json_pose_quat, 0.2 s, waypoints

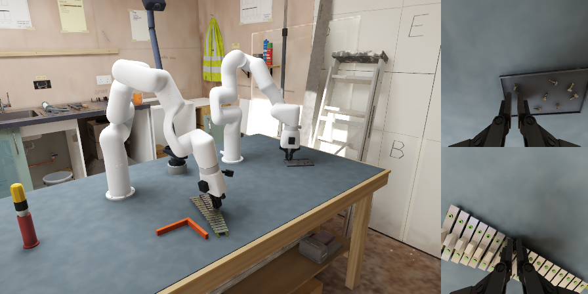R 456 -86 41, -3 21 -98, 99 11 0, 6. L 302 536 43, -2 -2 -100, 68 74 -3, 9. Camera 1304 -710 613, -75 58 -31, 61 79 -2
{"right": {"position": [0.456, -0.086, 0.041], "rotation": [0.079, -0.665, -0.740, -0.068], "gripper": 0.006}, "left": {"position": [0.302, 0.536, 0.043], "rotation": [0.005, -0.363, -0.932, 0.013], "gripper": 0.009}}

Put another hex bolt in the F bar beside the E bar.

{"right": {"position": [0.456, -0.086, 0.040], "gripper": 0.000}, "left": {"position": [0.302, 0.536, 0.041], "rotation": [0.005, -0.355, -0.935, 0.013], "gripper": 0.010}}
